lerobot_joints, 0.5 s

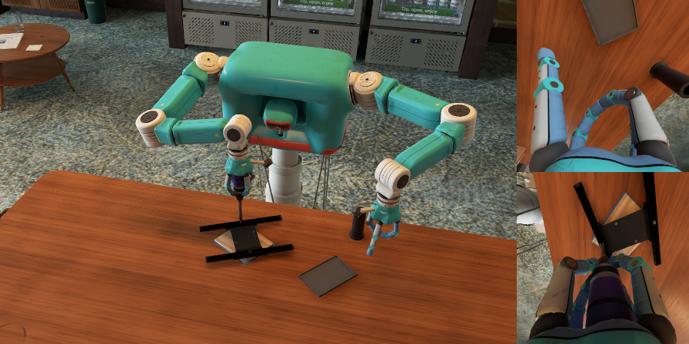R joints 73 30 -58 109 78 -102 127, 388 -58 158, 3 3 -100, 78 -62 0, 24, tips 0 -16 122, 18 0 122, 0 21 122, -18 0 122. L joints 70 77 -71 101 -88 81 -67, 461 379 140, 0 0 -100, -29 -96 0, 0, tips 0 3 110, 83 0 119, 0 -4 110, -76 0 122. Torso joints 411. Base. Camera 1626 329 1156, -79 -21 -58, -26 96 1
{"right_j1.pos": 72.5, "right_j2.pos": 30.3, "right_j3.pos": -58.4, "right_j4.pos": 109.2, "right_j5.pos": 77.5, "right_j6.pos": -101.6, "right_j7.pos": 126.6, "right_grip.pos": 19, "right_thumb_x.pos": 0.0, "right_thumb_y.pos": -16.0, "right_thumb_z.pos": 122.0, "right_index_x.pos": 18.2, "right_index_y.pos": 0.0, "right_index_z.pos": 121.8, "right_middle_x.pos": 0.0, "right_middle_y.pos": 21.0, "right_middle_z.pos": 121.9, "right_ring_x.pos": -18.1, "right_ring_y.pos": 0.0, "right_ring_z.pos": 121.9, "left_j1.pos": 70.3, "left_j2.pos": 76.7, "left_j3.pos": -71.4, "left_j4.pos": 101.4, "left_j5.pos": -87.6, "left_j6.pos": 80.8, "left_j7.pos": -67.2, "left_grip.pos": 0, "left_thumb_x.pos": 0.0, "left_thumb_y.pos": 2.8, "left_thumb_z.pos": 110.3, "left_index_x.pos": 82.7, "left_index_y.pos": 0.0, "left_index_z.pos": 119.0, "left_middle_x.pos": 0.0, "left_middle_y.pos": -3.6, "left_middle_z.pos": 110.4, "left_ring_x.pos": -75.6, "left_ring_y.pos": 0.0, "left_ring_z.pos": 121.8, "t1.pos": 410.5, "forward.pos": 0.0, "left.pos": 0.0, "turn_left.pos": 0.0}

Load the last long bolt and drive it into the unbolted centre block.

{"right_j1.pos": 72.6, "right_j2.pos": 30.1, "right_j3.pos": -58.5, "right_j4.pos": 109.4, "right_j5.pos": 77.5, "right_j6.pos": -101.7, "right_j7.pos": 126.9, "right_grip.pos": 7, "right_thumb_x.pos": -1.0, "right_thumb_y.pos": 5.0, "right_thumb_z.pos": 108.9, "right_index_x.pos": -16.8, "right_index_y.pos": 9.0, "right_index_z.pos": 92.8, "right_middle_x.pos": -3.0, "right_middle_y.pos": -19.9, "right_middle_z.pos": 83.9, "right_ring_x.pos": 18.9, "right_ring_y.pos": 7.0, "right_ring_z.pos": 93.9, "left_j1.pos": 70.3, "left_j2.pos": 76.7, "left_j3.pos": -71.4, "left_j4.pos": 101.4, "left_j5.pos": -87.6, "left_j6.pos": 80.7, "left_j7.pos": -67.2, "left_grip.pos": 0, "left_thumb_x.pos": 0.0, "left_thumb_y.pos": -14.1, "left_thumb_z.pos": 93.0, "left_index_x.pos": 84.3, "left_index_y.pos": 0.0, "left_index_z.pos": 117.6, "left_middle_x.pos": 0.0, "left_middle_y.pos": 21.1, "left_middle_z.pos": 81.9, "left_ring_x.pos": -75.5, "left_ring_y.pos": 0.0, "left_ring_z.pos": 121.9, "t1.pos": 410.4, "forward.pos": 0.0, "left.pos": 0.0, "turn_left.pos": 0.0}
